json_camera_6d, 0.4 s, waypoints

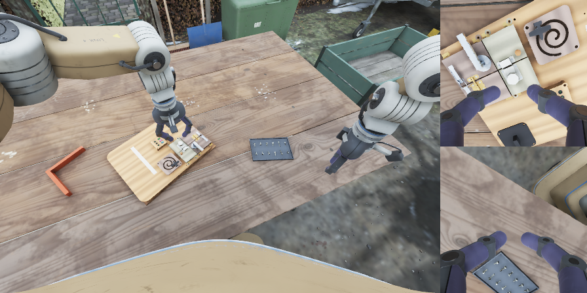R 321 51 532, 0 55 84, -64 64 -42, 16, tips 0 -16 146, 0 16 146. L -144 -36 626, 2 54 84, -92 33 -20, 29, tips 0 23 146, 0 -23 147. Base. Head 0 57. Camera 591, 0 -54 -84
{"right": {"position": [0.321, 0.051, 0.532], "rotation": [0.769, 0.535, -0.351, -0.640, 0.645, -0.419], "gripper": 0.016, "thumb": [0.000, -0.016, 0.146], "index": [0.000, 0.016, 0.146]}, "left": {"position": [-0.144, -0.036, 0.626], "rotation": [0.386, 0.772, -0.505, -0.923, 0.333, -0.195], "gripper": 0.029, "thumb": [0.000, 0.023, 0.146], "index": [0.000, -0.023, 0.147]}, "base": [0.000, 0.000, 0.000], "head": [-0.001, 0.994]}

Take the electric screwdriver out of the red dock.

{"right": {"position": [0.320, 0.050, 0.532], "rotation": [0.769, 0.535, -0.351, -0.640, 0.645, -0.418], "gripper": 0.016, "thumb": [0.000, -0.016, 0.146], "index": [0.000, 0.017, 0.147]}, "left": {"position": [-0.194, -0.033, 0.583], "rotation": [0.285, 0.806, -0.518, -0.958, 0.249, -0.141], "gripper": 0.041, "thumb": [0.000, 0.030, 0.146], "index": [0.000, -0.029, 0.147]}, "base": [0.000, 0.000, 0.000], "head": [-0.002, 0.994]}
